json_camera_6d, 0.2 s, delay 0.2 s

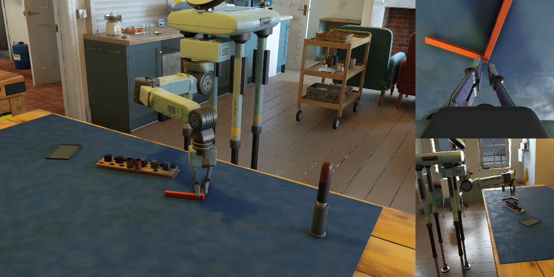R -20 165 1352, -2 93 37, 99 -4 16, 13. Base. Camera 707, 2 -93 -37
{"arm": {"position": [-0.020, 0.165, 1.352], "rotation": [-0.164, -0.373, 0.913, 0.986, -0.041, 0.160], "gripper": 0.013}, "base": [0.000, 0.000, 0.000]}

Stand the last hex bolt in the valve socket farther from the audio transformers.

{"arm": {"position": [-0.016, 0.165, 1.356], "rotation": [-0.773, -0.255, 0.581, 0.634, -0.275, 0.723], "gripper": 0.013}, "base": [0.000, 0.000, 0.000]}
